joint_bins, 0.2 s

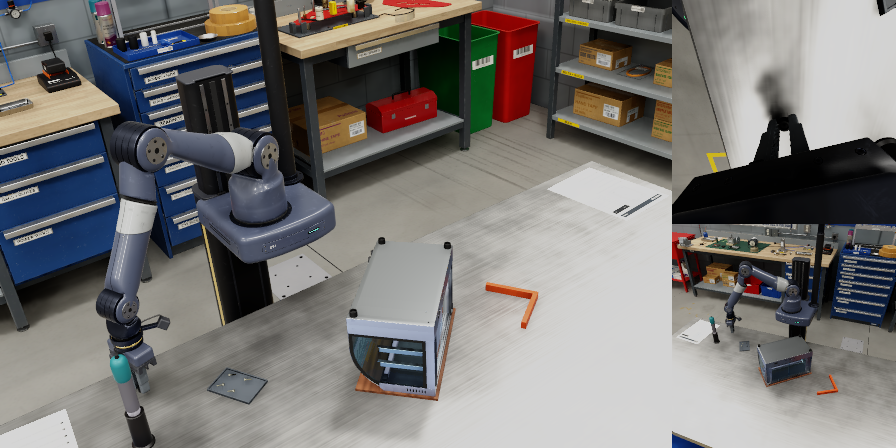R joints 66 70 77 0 33 8, 258 -448 16, 0 0 -100, 96 27 0, 16. Torso joints 590. Base. Camera 1556 -665 1088, -75 44 -50, 55 83 -9

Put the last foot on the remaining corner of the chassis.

128 124 130 128 130 128 31 128 128 128 128
